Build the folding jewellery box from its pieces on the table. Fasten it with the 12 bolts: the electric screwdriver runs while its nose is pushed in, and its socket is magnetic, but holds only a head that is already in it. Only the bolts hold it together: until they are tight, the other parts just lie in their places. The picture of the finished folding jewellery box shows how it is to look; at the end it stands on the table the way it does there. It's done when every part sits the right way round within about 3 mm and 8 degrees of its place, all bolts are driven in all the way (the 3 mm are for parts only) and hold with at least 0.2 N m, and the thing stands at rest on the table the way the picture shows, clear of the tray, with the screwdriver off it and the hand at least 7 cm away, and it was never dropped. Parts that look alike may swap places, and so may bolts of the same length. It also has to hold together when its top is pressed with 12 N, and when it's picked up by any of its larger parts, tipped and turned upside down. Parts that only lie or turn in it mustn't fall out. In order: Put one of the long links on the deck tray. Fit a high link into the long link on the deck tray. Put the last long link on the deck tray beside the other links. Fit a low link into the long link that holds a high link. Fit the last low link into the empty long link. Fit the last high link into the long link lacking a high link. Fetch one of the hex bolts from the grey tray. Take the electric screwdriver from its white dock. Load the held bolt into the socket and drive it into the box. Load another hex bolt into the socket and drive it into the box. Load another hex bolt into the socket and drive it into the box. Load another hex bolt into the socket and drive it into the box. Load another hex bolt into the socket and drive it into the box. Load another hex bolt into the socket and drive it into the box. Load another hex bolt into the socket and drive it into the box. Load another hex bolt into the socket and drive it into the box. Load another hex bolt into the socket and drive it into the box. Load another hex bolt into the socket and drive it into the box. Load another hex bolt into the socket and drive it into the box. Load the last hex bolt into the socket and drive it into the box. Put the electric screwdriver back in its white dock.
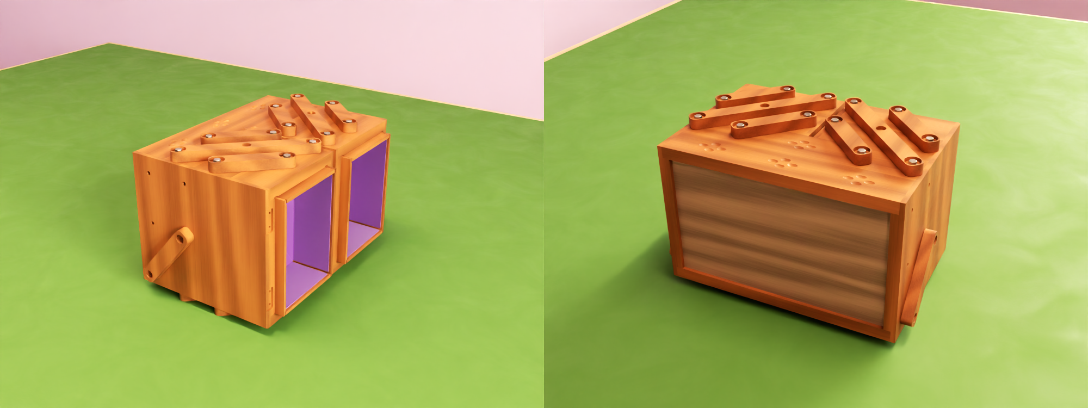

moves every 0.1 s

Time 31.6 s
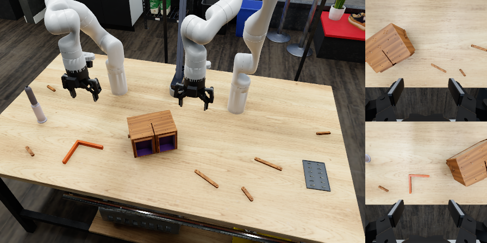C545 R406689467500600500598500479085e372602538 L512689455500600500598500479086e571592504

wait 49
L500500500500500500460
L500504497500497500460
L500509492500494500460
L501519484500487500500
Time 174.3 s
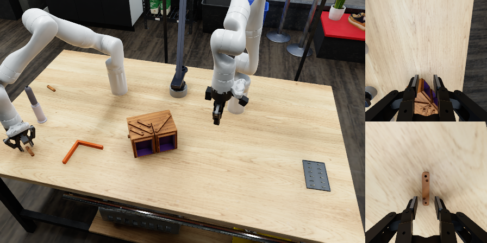C545 R323759463501600500429500430036e371629499 L536694444500600500471500404031e562590515

R500500501500500500464
hold
R500500500
hold
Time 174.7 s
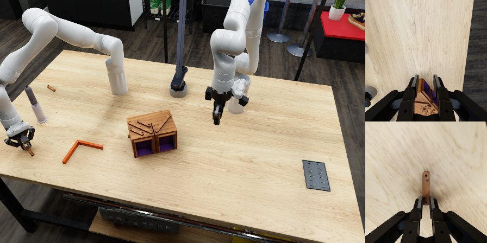C545 R323759463501600500429500430013e370628500 L536694444500600500471500404031e562590515

hold
hold
hold
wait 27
R500498500 L498500501501500502504
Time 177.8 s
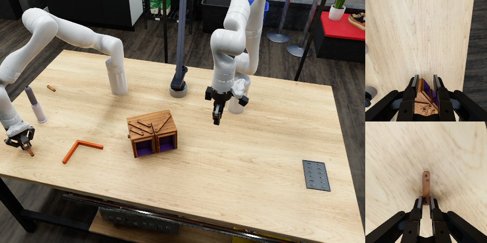C545 R323759463501600500429500430013e371628500 L536694444499600500471500404031e562590515

R500492501 L492500501502499505500
R504485500499500499500 L485499501503498510500
R516476498499499495500 L476499501504498517500
R530473497498498490500e505484512 L469498501505497522500
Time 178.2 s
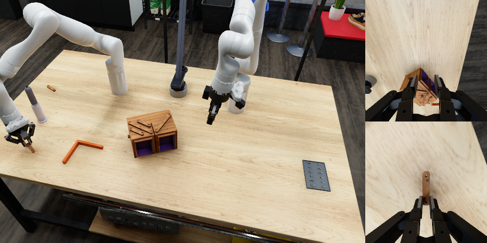C545 R328751463505600498430503429013e372625502 L528694445480598504473499404035e564590514

R540474496497498487500 L466497501507497525500e511502487
R548479497496498484500 L466496501507497526500e516503482
R552480497496497483500 L466497501507497525500
R551478496495497482500 L465497502507497525500
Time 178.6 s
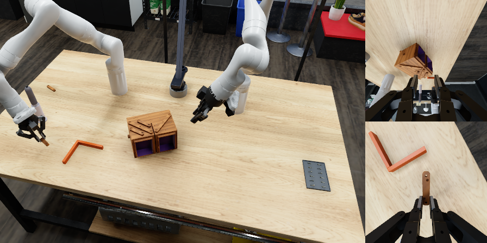C545 R348741462527596494435514426013e373618509 L512692445447584512478500403035e568591507

R553480495495497482500 L466497501508498526500
R552480494494497482500 L467497501508498526500e512511469
R552479494494497482500 L467497502508498526500
R549478495494497483500 L467497503507499526500
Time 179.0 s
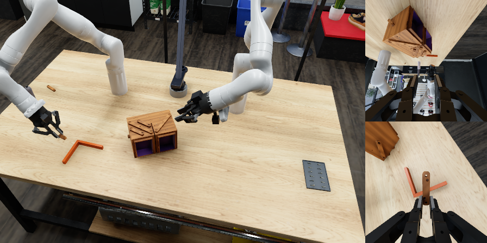C545 R370732460551585488443523421013e370615514 L497691446420557518480503402035e572596495

R550478495494496483500 L467497502507499526500
R550480495493496483500e495500504 L467496502508499525500
R550479496493497483500 L468497502508499525500
R550478496492497483500 L471498502507499524500
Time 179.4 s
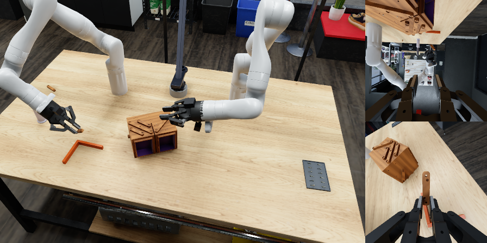C545 R392723458570569484454528416013e369614517 L483690446405523522479505402035e575606476

R550477496492497483500 L478500501505499518500
R550477495492497483500 L486500501503499512500
R550478495491496484500 L494500502502499507500
R549478495490497484500
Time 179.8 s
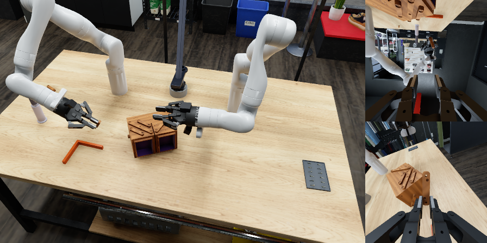C545 R414713456585548481465526410013e366615518 L478690447403508521479506402035e576615465

R550480495490497484500 L500500500
R549482496490498484500e492513490
R551482496489498484500
R552481496489499484500
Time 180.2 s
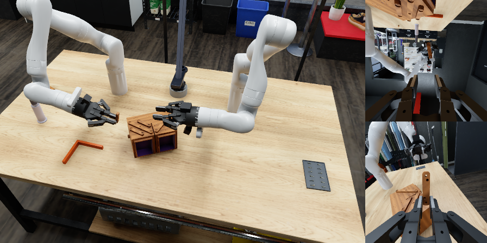C545 R436705454595524479474519405013e363619515 L478690447403507521479506402035e577615465

R551481495489499484500
R549482494488499484500
R547486493489500485500
R542490493491500487500e500529473
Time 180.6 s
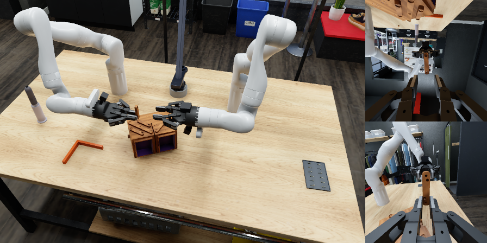C545 R457698452598499479479509403013e361629506 L478690447403508521479506402035e576615465

R530495495493501491500
R518499496496501495500
R508501498
R503500500499500499500 L499500500
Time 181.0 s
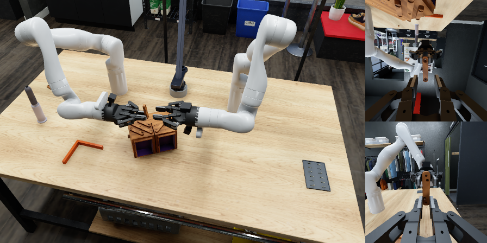C545 R464697451597491478479505402013e361636499 L478690447403508521479506402035e576615465

hold
hold
hold
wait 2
L496500501
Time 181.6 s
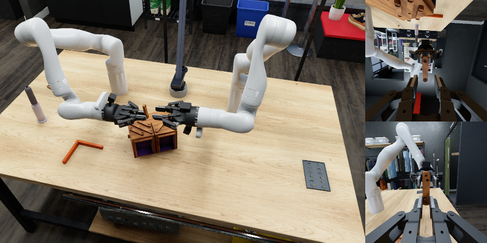C545 R464697451597491478478505402013e361637499 L478690447403508521479506402035e576615465

L492500503
L485499506500501499500
L482500507
L485500505
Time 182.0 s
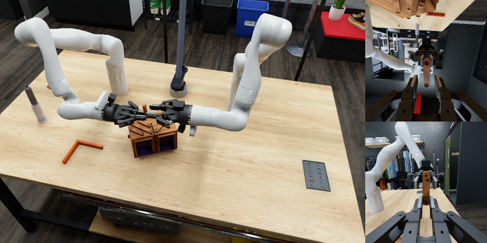C545 R464697451597491478479505402013e361637499 L471690449403508522478506403035e573615465

L491502502
hold
hold
hold
L500499500500500500465
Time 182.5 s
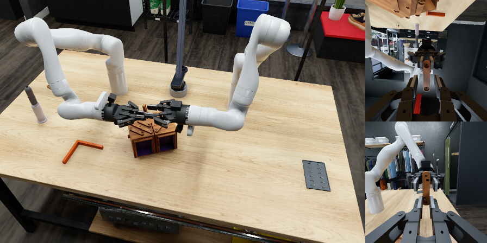C545 R464697451597491478478505402013e361637499 L470690449403508522479506402035e572615465

hold
L500500500
hold
hold
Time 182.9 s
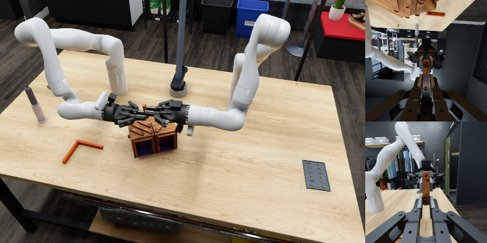C545 R464697451597491478479505402013e361637499 L470690449403508522479506402013e572615465

hold
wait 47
R500500499500500500517
hold
hold
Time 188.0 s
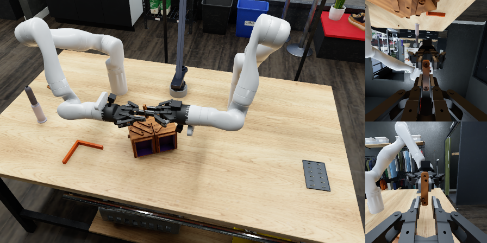C545 R464697450597491478479505402032e361636499 L470690450403508522479506403013e572615465

hold
R499500501
R493501502
R486502503
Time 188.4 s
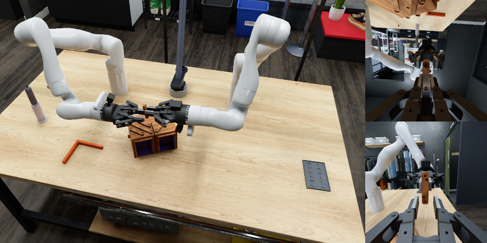C545 R461698451597491478478505402030e361637499 L470690449403508522479506403013e572615465

R475503507501500502500
R468503512502500504500 L501500500499500500500
R463503518506500511500 L504499498494501497500
R464502523509499517500 L509500497487502494500
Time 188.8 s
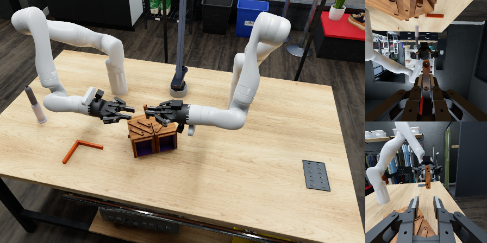C545 R447699457597503478478508403030e357630508 L471690449403512522478500402013e572614466

R460501526510500520500 L514502500476504489500
R457503528511500522500 L517507504469507485500
R455502530511501522500 L515512510466510482500
R455502531510501521500 L513518515465513481500
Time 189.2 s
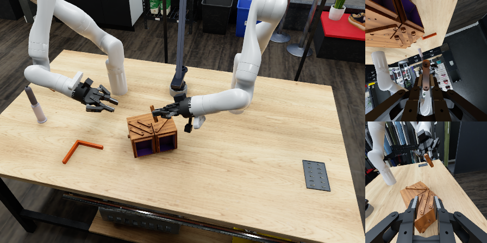C545 R428699469591536479472515405030e367608528 L478694451412543521462464414013e571602482

R456503531510501521500 L511520520466516481500
R457503530510502521500 L510521520469518481500
R457502530509502520500 L509520519472520481500
R457502529508502519500 L509518517475520482500
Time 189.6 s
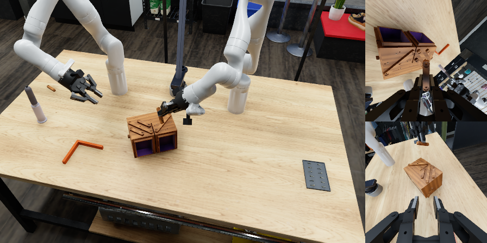C545 R409700482575563482463518409030e380597543 L482703460433573516431447451013e566594499

R457502529508502518500 L508517515478520483500
R456502530508502517500 L507516515481520484500
R455502530507502517500 L506516514484521484500
R455501529507503517500 L507517512485521483500
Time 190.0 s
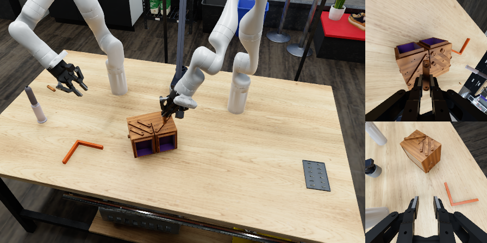C545 R390701495556581486455516412030e388592552 L485710466457589511410458489013e561592507

R456500529507503516500 L506518510487522483500
R457499530506502515500 L505518509488522483500
R456500530505502514500 L504519508489523482500
R453500529505503514500 L503520507490525481500
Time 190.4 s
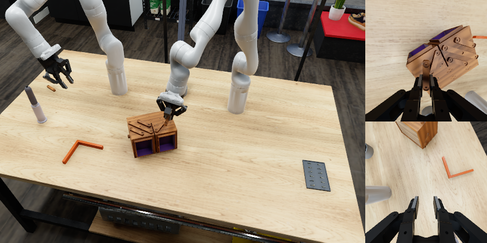C545 R371701507537592491448513416030e394590559 L487717469483598505405483528013e553593508

R453500529505503513500 L502518504493521483500
R455499530504502512500 L501515502496515487500
R456501531504502511500 L500510501498509492500
R456503530504502511500
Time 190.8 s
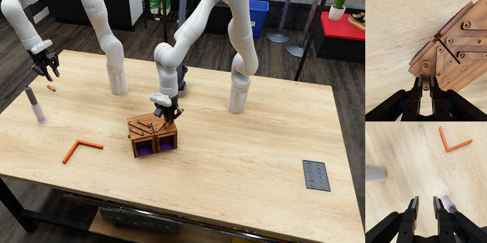C545 R351701520521598495443508418030e396589561 L487723470500600501412500547013e542597505

R456506529503502510500
R456510528503502508506
R456514527502501507500
R457518527502501507500
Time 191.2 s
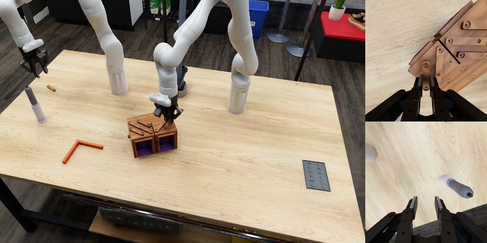C545 R332706532510600497440504420036e391590561 L487723470500600501412500547013e542597505

R460522527502501506500
R463527526502501505500
R465531524501501505500
R466534522500501504500
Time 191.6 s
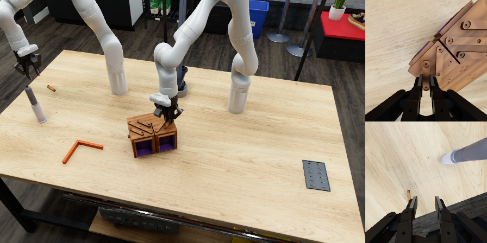C545 R316718543503600499439501421036e379593558 L487723470500600501412500547013e542597505

R469538520500501503500
R472541518
R475543516e462520494
R475544515500500502500
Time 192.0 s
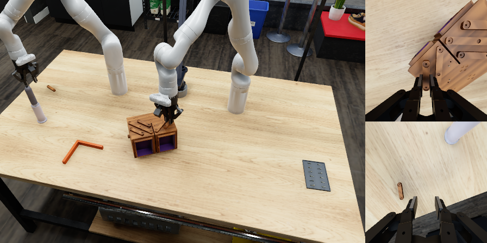C545 R304735551501600500438500421036e363601556 L487723470500600501411500547013e542597505

R477543514
R480542514
R485533510
R490521507
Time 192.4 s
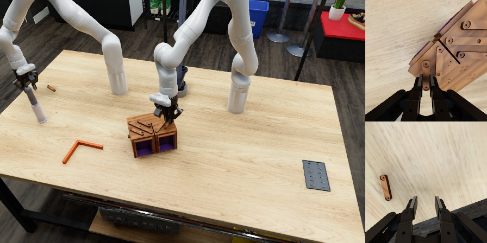C545 R296751556500600500438500421036e347611557 L487723470500600501411500547013e542597505

R495509503
hold
hold
R500500500
hold
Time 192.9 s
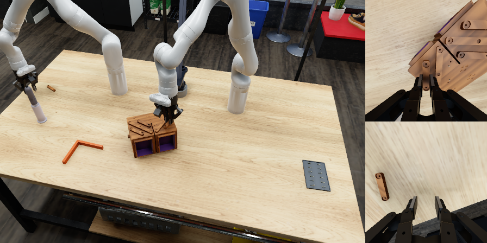C545 R295753557500600500438500421036e346613557 L487723470500600501412500547013e542597505

hold
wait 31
R503500502 L500502501
R506501505 L500505501
R513500512 L500507501500499500500
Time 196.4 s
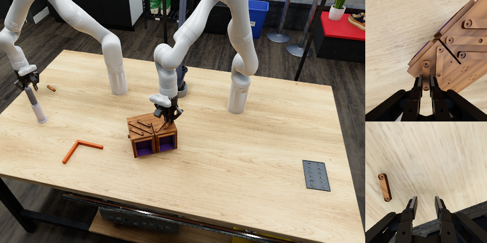C545 R297753558500600500438500421036e346612558 L487724470500600501411500546013e542597505

R519499519500499500500 L500506501
R526499525 L500505501
R531500528500499500500 L500504500
R530504527500499500500
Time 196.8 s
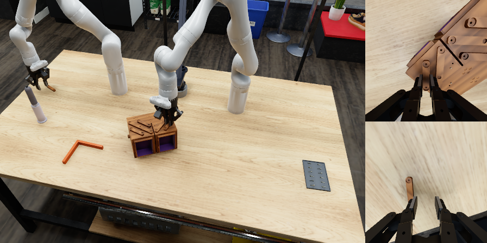C545 R309753569500600500440500420036e350608565 L487726471500600501411500546013e541598504

R524510522500499500500 L500502500
R515514514 L500503500
R506513507 L500504500
R501508502
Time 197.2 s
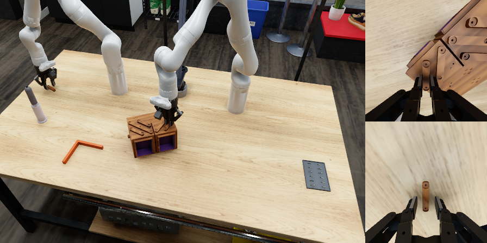C545 R314758574500600499440499420036e349608571 L487726471500600501411500546013e540598504

hold
L500503500
R500500500500500500464
hold
hold
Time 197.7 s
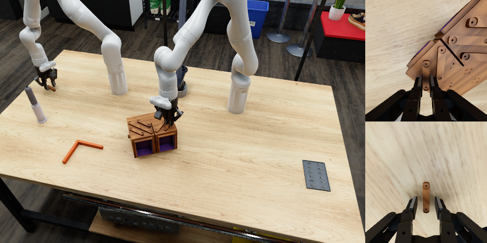C545 R314759575500600499440500420029e349609571 L487726471500600501411500546013e540598504

hold
hold
hold
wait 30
L500503500499500500514
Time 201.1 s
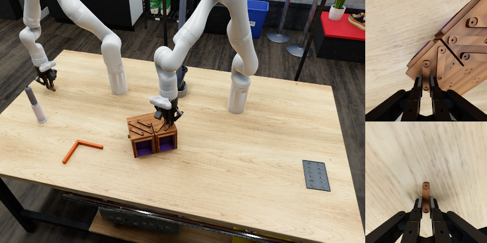C545 R314759575500600500440500420013e349609571 L487726471500600501411500546013e540598504

L500503500499500500504
L500503499500500500500
hold
hold
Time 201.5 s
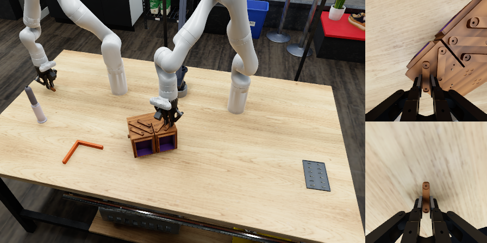C545 R314759575500600500440500420013e349609571 L487727471500600501411500546017e540598503

hold
hold
R500495500 L500495500
R501488499 L499490500
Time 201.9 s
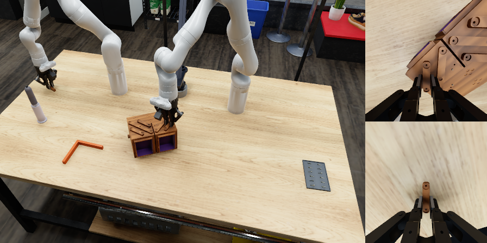C545 R314758575500600500440500420013e349608571 L487727470500600500411500546017e540598504

R508479494500500498500 L499481502501497504500
R519474487499501494500e523485487 L499474504503492510500
R528475481499502493500 L499473505505488515500
R533481477499503491500 L499479507506487517500
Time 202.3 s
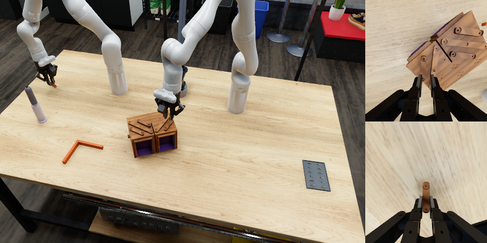C545 R321748570506600498439502421013e359602567 L487717472487599503408487536017e550594508

R537485475498502490500 L499483508508486518500
R539484474498502489500 L498483508509486518500e534493508
R542483472498503489500 L499483507510487518500e533495504
R543482470498503489500 L499484508511488518500e531497502
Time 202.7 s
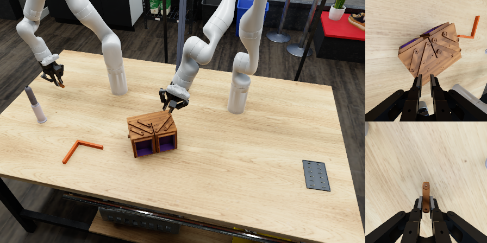C545 R338741559521598496436510423013e366598563 L486709475461592509410460514017e564590513

R544481470498503488500 L499484508512488517500e528498500
R544482470498503488500 L498485508513488517500e526500497
R543482470498503488500 L498484507513488517500e526501494
R542482470498503489500 L499484507514489517500e526503489
